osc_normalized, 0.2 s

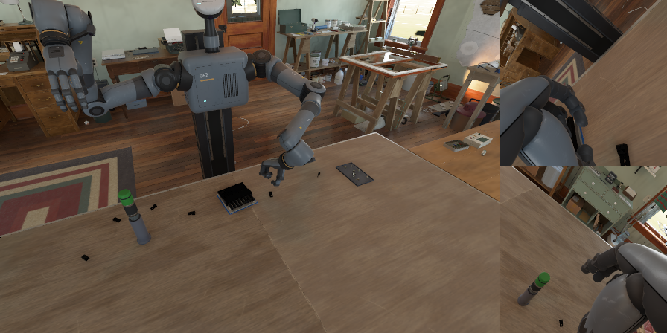R 375 -475 467, 0 0 -100, 100 0 0, 96, tips 17 -13 122, 29 106 123, 6 107 125, -18 107 121. L 504 68 69, 1 -27 -96, 97 23 -5, 11, tips 17 -27 108, 26 -65 109, 6 -44 75, -13 -40 66. Base. Camera 1181 -288 722, -74 30 -60, 38 92 -2

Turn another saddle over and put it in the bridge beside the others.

[0.000, 0.000, 0.000, 0.000, 0.000, 0.000, -1.00, 0.000, 0.000, 0.000, 0.000, 0.000, 0.000, 0.000, 0.000, 0.000, 0.000, 0.000, 0.000, -0.010, -0.005, -0.013, 0.112, -0.012, -0.192, 0.78, 0.000, 0.000, 0.000, 0.000, 0.000, 0.000, 0.000, 0.000, 0.000, 0.000, 0.000, 0.000, 0.000, 0.000, 0.000]
